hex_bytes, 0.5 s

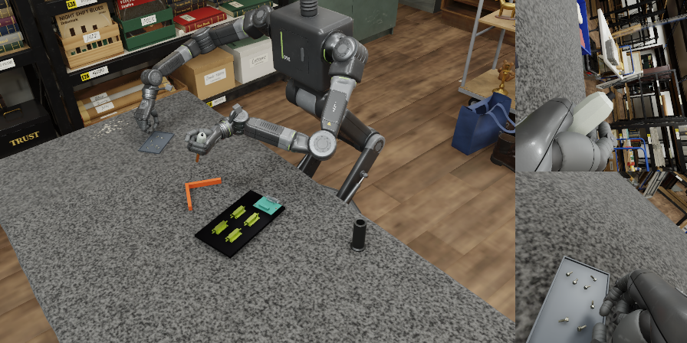R -500 1121 1748, 14 99 -3, -50 4 -87, 2, tips 17 35 107, 18 59 108, 6 44 74, -10 40 66, -22 39 60. L -298 896 1348, -95 -28 -11, 0 -39 92, 0, tips 35 -65 102, 20 -40 65, 6 -38 66, -10 -34 61, -22 -32 58. Base. Camera 1155, -3 61 79, 100 5 0

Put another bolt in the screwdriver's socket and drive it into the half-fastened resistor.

7CA8227FA87D87F399F9E800800800800800800800800800800800800800800800800800800800800800FFF800800800800800800800800800800800800800800800800800800
